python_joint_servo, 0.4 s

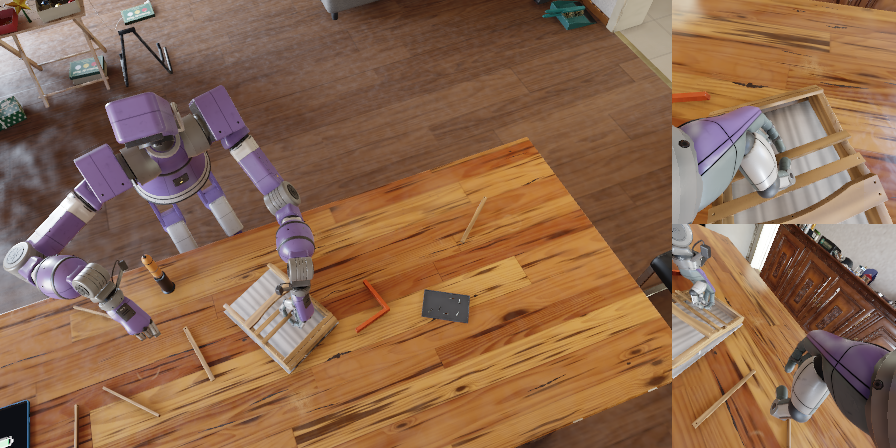R joints 72 74 -31 119 74 -74 23, 483 -300 1023, 0 1 -100, 97 26 0, 14, tips 18 27 107, 17 67 108, 6 44 74, -10 40 66. L joints 73 11 -30 66 40 -85 50, 595 45 819, -38 -51 -77, -83 -18 53, 3, tips 18 -33 107, 19 -57 108, 7 -45 63, -10 -43 56. Torso joints 418. Base. Camera 1285 -105 2397, -47 25 -84, 57 82 -7
right.servo_j([1.256, 1.299, -0.535, 2.079, 1.284, -1.299, 0.403])
right.gripper.move(0.014)
right.move_thumb(0.018, 0.027, 0.107)
right.move_index(0.017, 0.067, 0.108)
right.move_middle(0.006, 0.044, 0.074)
right.move_ring(-0.010, 0.040, 0.066)
left.servo_j([1.266, 0.185, -0.526, 1.149, 0.705, -1.484, 0.868])
left.gripper.move(0.003)
left.move_thumb(0.018, -0.033, 0.107)
left.move_index(0.019, -0.057, 0.108)
left.move_middle(0.007, -0.045, 0.063)
left.move_ring(-0.010, -0.043, 0.056)
torso.move(0.418)
base.move(0.000, 0.000, 0.000)

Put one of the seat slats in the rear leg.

right.gripper.move(0.013)
right.move_middle(0.006, 0.043, 0.073)
right.move_ring(-0.010, 0.041, 0.065)
left.gripper.move(0.006)
left.move_thumb(0.018, -0.030, 0.107)
left.move_index(0.018, -0.060, 0.108)
left.move_middle(0.007, -0.044, 0.063)
left.move_ring(-0.010, -0.042, 0.056)
